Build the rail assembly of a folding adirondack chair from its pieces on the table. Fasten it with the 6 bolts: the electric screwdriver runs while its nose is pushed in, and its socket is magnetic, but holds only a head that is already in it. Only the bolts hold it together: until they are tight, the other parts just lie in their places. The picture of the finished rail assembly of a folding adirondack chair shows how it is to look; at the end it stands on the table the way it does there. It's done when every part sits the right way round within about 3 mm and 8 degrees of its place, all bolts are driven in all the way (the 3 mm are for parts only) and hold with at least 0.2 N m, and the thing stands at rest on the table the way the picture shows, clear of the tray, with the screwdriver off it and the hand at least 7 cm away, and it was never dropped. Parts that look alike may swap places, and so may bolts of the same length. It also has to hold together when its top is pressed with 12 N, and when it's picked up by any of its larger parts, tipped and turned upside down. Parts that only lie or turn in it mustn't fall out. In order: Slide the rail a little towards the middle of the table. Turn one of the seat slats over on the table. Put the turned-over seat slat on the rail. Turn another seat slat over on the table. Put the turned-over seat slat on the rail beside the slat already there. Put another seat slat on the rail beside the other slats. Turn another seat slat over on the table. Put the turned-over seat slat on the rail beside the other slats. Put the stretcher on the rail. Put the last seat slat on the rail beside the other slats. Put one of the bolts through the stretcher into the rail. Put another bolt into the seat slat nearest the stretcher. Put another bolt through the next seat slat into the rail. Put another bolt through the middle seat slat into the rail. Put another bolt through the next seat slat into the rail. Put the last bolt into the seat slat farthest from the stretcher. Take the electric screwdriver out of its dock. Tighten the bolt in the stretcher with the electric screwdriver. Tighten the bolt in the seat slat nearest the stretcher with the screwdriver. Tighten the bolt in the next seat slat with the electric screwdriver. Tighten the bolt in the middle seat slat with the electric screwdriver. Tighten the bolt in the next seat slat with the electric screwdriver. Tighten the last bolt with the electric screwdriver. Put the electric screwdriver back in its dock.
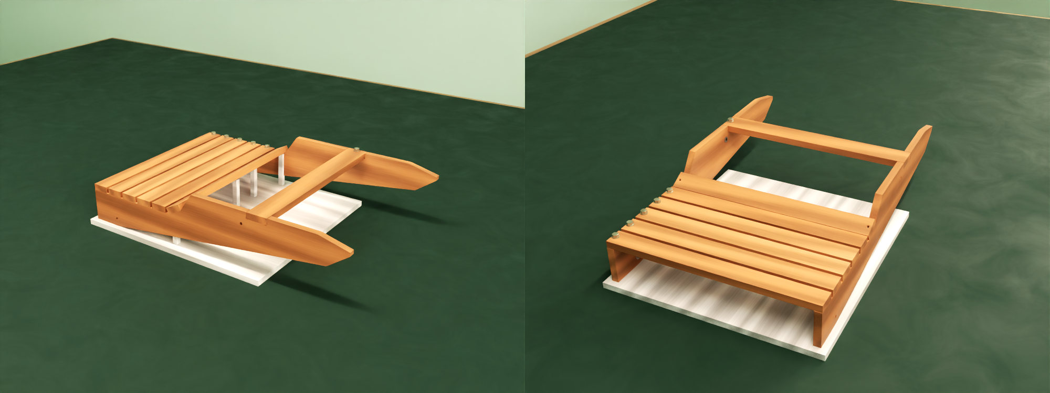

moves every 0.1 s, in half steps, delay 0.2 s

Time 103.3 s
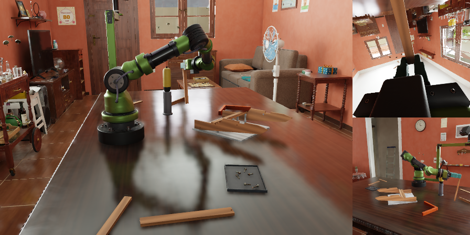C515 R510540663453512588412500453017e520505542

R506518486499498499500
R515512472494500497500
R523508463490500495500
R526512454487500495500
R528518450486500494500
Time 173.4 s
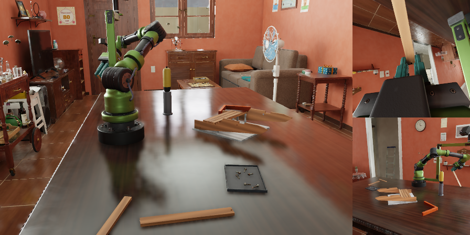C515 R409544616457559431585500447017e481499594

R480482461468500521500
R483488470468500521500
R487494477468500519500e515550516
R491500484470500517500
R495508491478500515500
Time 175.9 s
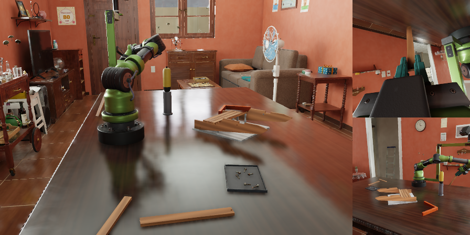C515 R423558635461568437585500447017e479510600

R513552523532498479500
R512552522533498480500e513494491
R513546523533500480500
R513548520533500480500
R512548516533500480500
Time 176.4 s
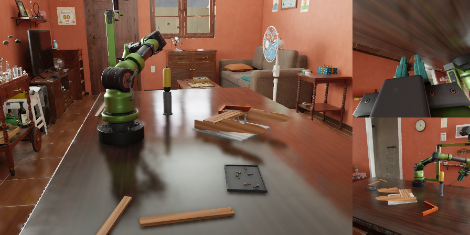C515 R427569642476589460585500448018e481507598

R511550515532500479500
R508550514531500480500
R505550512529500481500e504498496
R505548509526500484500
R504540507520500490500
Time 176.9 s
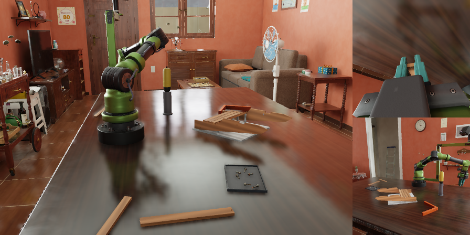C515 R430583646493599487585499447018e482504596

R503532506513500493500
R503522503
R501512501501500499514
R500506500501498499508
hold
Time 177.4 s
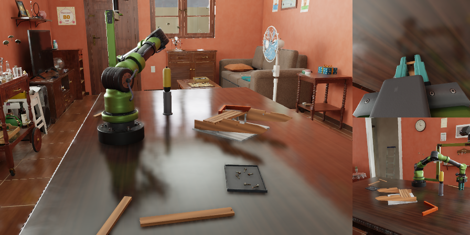C515 R431591648500600500585500447017e482505597

R500500500500500500500
hold
R499494499
R495488494500500500511
R489482483
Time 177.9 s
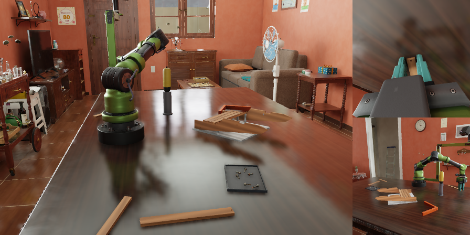C515 R431592648500600500585500448025e482505597

R484480474
R483482472
R485488478
R493494487
R499498496
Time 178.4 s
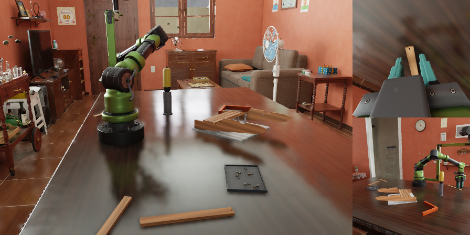C515 R427587642500600500585500448036e482501594

hold
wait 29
R499500499
R493500490
R488502481
R485508475501500499500e503502500
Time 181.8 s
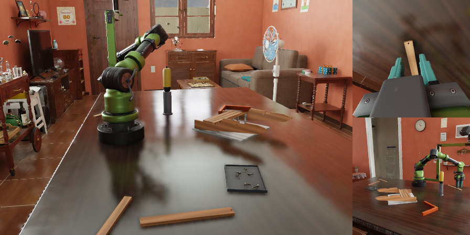C515 R426587641500600500585500447036e482500594

R485516475
R491522484
R496522496
R500516500
R500508500
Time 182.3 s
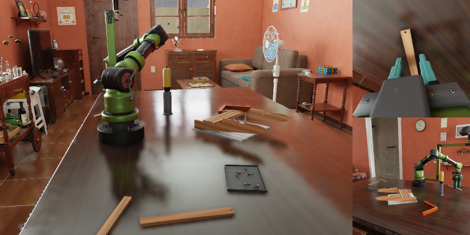C515 R423590636501600500585500448036e481502595

hold
R500502500500500500464
hold
hold
hold
hold
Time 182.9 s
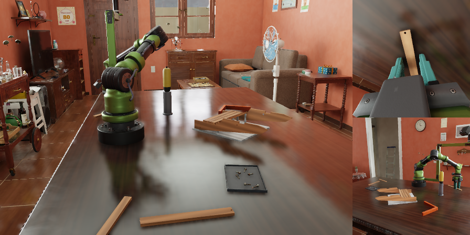C515 R423592636500600500585500447024e482502595

hold
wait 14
R499498499
R499490499
R500476500
R503460500
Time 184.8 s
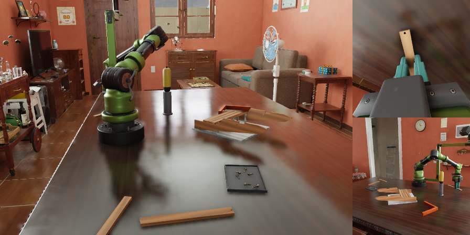C515 R423591636500600500585500448017e481502595

R508444500
R518430499
R530420497499502499500e516462461
R543414493497502497500
R551412491496502496500
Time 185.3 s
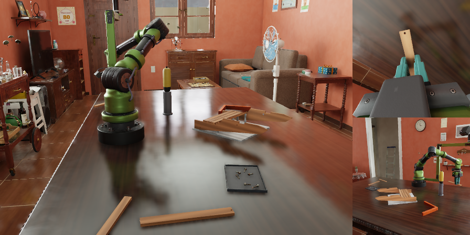C515 R427575635501600501585500447017e483493588

R561416487494502497500
R569420486494502497500e515462443
R573424485495502494500
R577428481495504494500
R582432479495504494500e507470442
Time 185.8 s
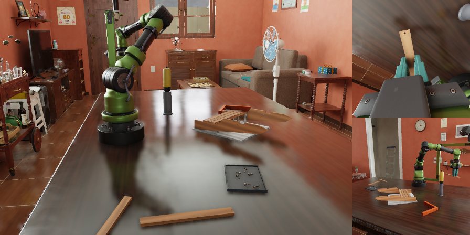C515 R444552632504600497584495445017e487481572

R584436477495504494500
R587440477495504491500
R589444473495504491500e495478450
R593450468493504493500
R595458464493504493500
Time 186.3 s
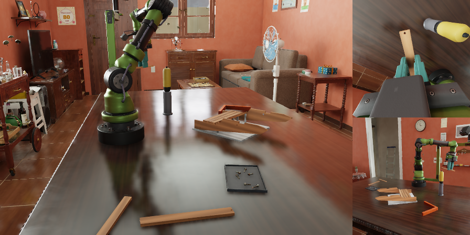C515 R467535625509599492581488443017e487474556

R596466463493504493500
R596476460495504491500e497490462
R597486454495504491500
R594496451493504493500
R593506447492506491500e504498466
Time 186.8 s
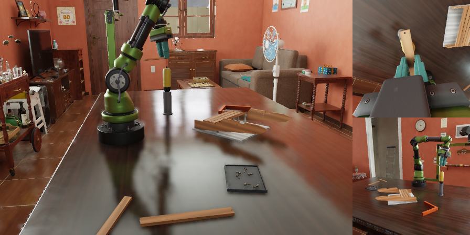C515 R493526615515598487578480441017e486470544

R590516447493506490500
R587526447495504491500
R584534447496504493500
R583544445496504493500e524514470
R580552445495504494500
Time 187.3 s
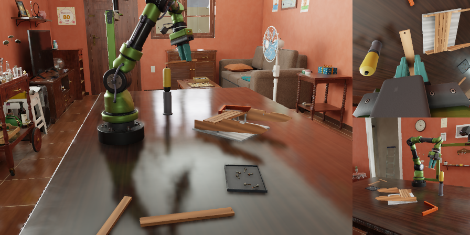C515 R517531600521596481573471438017e488471535

R577560445495504494500
R570566446496502493500
R563570450496502493500e534526474
R554574456497502494500
R546582458499502496500
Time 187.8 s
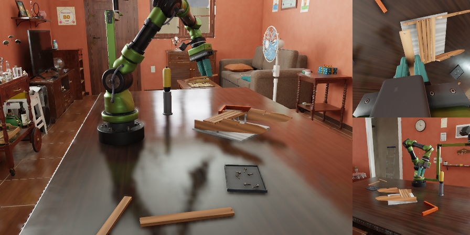C515 R537548585526593476570464438017e496476528

R535582465499502496500e536534486
R526576476497502497500
R518566484
R507554493
R501540499
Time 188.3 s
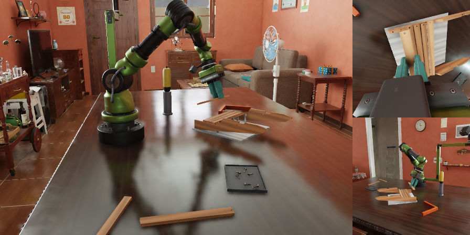C515 R546569577528592474568461437017e506485525

R500526500
R499514499
hold
hold
R500500500
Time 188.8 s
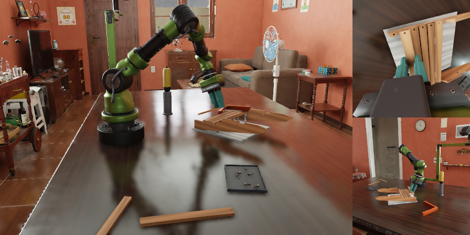C515 R546576577528592474568461437017e508488526

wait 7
Re504506496
R500504500
R501510499
R502516496
R502518496
R500516497
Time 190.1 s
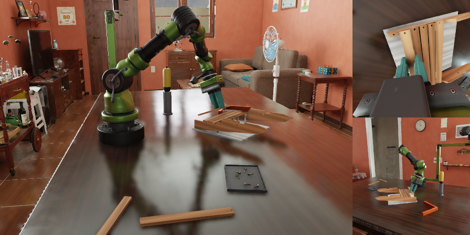C515 R546577576528592474568461437017e509489525

R500512500500500497500
R500506500
R500504500500500500500
hold
hold
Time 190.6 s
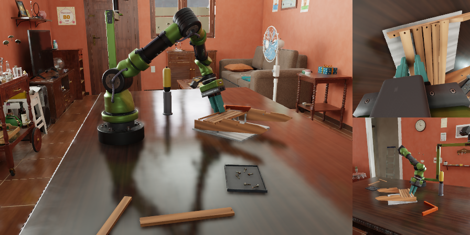C515 R546581576529592474567461437017e510491525

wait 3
R500502500500500500515
R500502500500500500506
hold
hold
R500500500
R500496500
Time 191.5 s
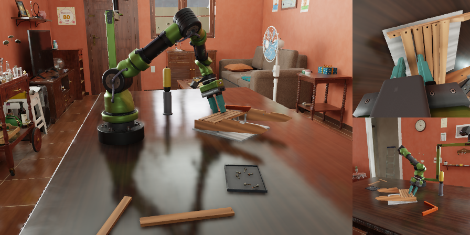C515 R546581576529592474568461437023e511491525

R500490500
R499478499
R499464499
R499462499
R500470500
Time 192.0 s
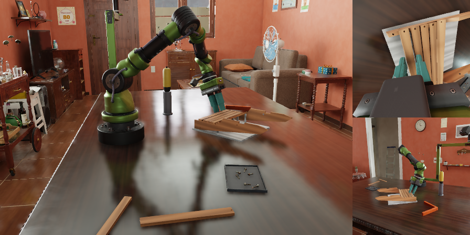C515 R546576576529592474568461437023e508488525

R501482499
hold
hold
hold
hold
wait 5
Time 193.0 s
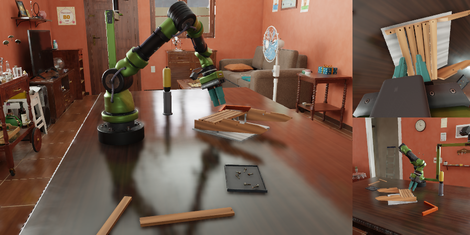C515 R546572576529592474567461437023e506486524

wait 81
R497500494500500500513
R496498484500502500500e497500481
R491496467503504500500
R485496446504506502500
R479494427506508503500
R475494414507508502500e448482426
R471494407507510502500
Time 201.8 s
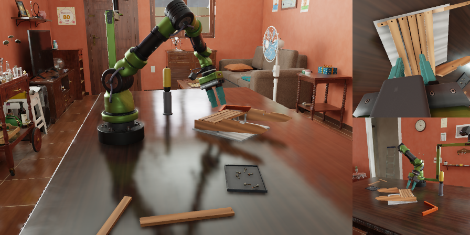C515 R544571567528593475566463434036e500483514

R469494404506510503500e430486424
R472496420506508503500
R481498447503506503500
R486504467500502506500e460468515
R490504474500502503500e439428581
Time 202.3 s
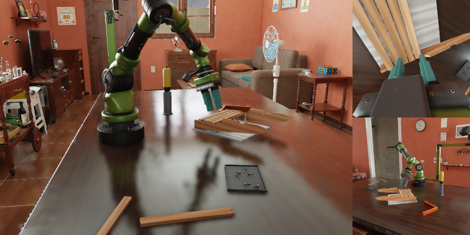C515 R536570544524595479561468427036e485479497

R495498474501504499500e432428595
R497494473503504497500e449456563
R494498473503504500500e464476541
R493502471e469480543
R485502448503504503500
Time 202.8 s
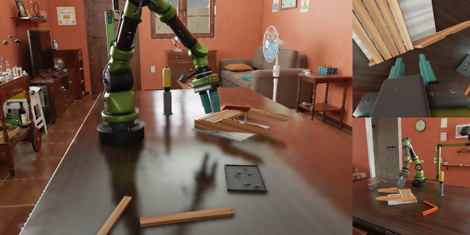C515 R534570536523595480559470425036e471466514

R476502421506508503500
R473500403507512502500
R472498398507512502500
R470500397506510503500
R470504397506510503500
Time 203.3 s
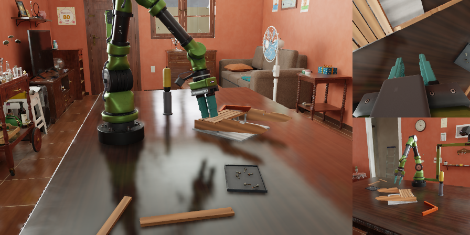C515 R529570517519596482554474420036e460461526

R470502397506510503500
R472502398507510505500
R472502398505510506500
R470502400504510504500e518508472
R470504400506510503500e524510473
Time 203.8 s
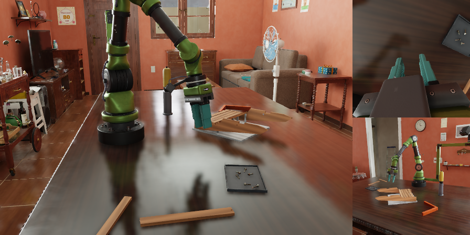C515 R521571489515598487546482413036e461462521

R470504400506510503500
R467504400504510504500e528516463
R466506398504512504500e537520463
R472506398504510504500e541526459
R472506398504510504500e543532452
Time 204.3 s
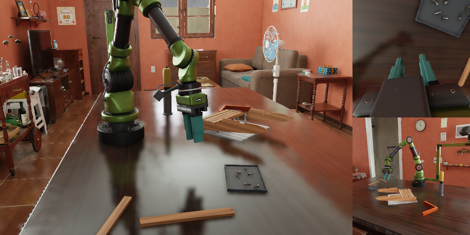C515 R512572461510599491538488408036e469466511

R472508398504510504500e544536451
R469510398504512504500e543542447
R467510400504512504500e539548445
R467508402504510504500e539556445
R469510404504510504500e541566444
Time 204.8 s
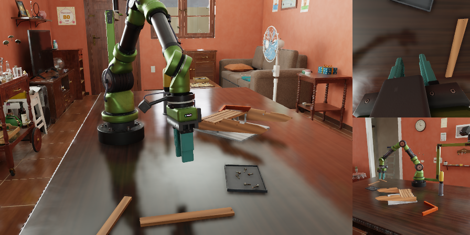C515 R504574434505600495529494404036e480477497

R472512401501510504500e536576439
R474514410501510504500e527580440
R478512423503508503500e514576444
R483510443501506501500
R489506464500504500500e500540473
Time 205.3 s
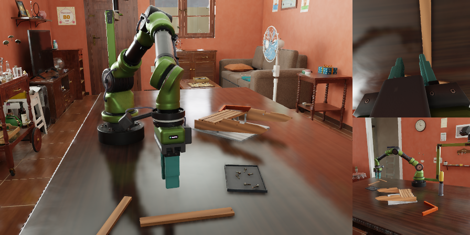C515 R496577408500600499520499402036e488497480

R495502483
hold
R499500499
hold
hold
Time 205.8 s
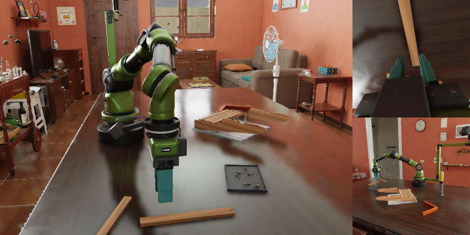C515 R494578401500600500518500402036e488503477

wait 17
R501500499
R510502502
R521506502e515512502
R539510504501500501500
R553514508
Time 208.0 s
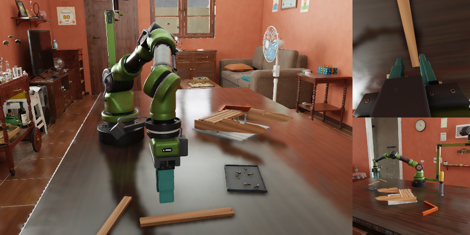C515 R496579402500600500518500402036e490504477

R563518510e529528508
R570520511
R573520509
R573520509
R568520508
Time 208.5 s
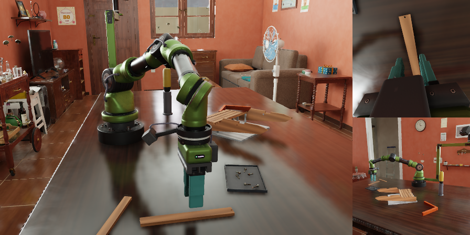C515 R513583404499600500518500402036e496512478

R562516508500500500500
R548512508
R532508506
R518504502
hold
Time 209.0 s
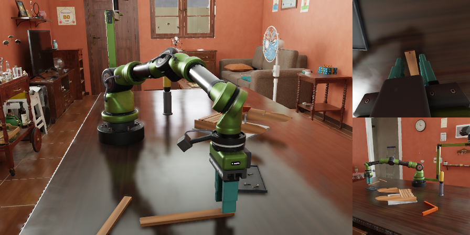C515 R528587406499600500518500402036e499520477

hold
hold
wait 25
R497500500
R487498498
R475498496
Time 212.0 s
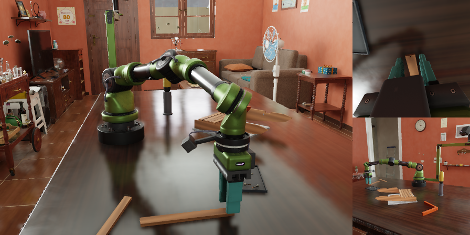C515 R529588406499600500518500402036e499521477

R455500492
R444502492
R449508492499498499500
R463514493
R480520496
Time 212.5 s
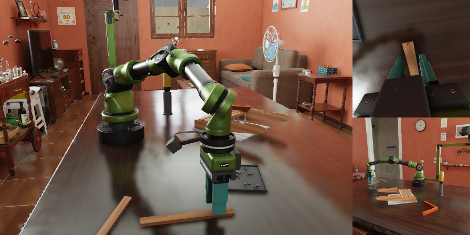C515 R518588405499600500518500402036e497514478

R493522498
R500516500
R500508500
R500506500
R500506500499500501464
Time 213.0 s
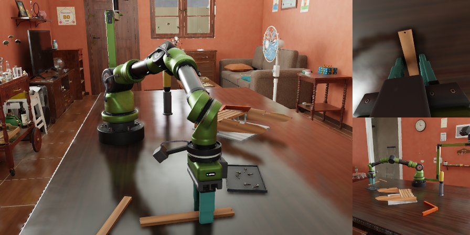C515 R515592404500600500519500402036e497515477

hold
hold
R501506499500500500500
hold
hold
hold
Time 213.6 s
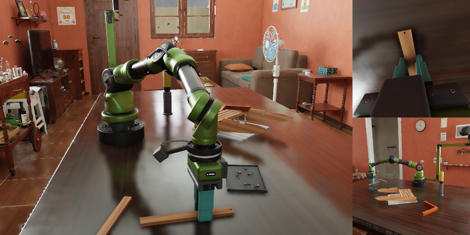C515 R515592404499600500519500402022e497515477

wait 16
R501502499
R500494500
R500480500
R503462503e504486510
R508452514500498500500
R517452530500496500500
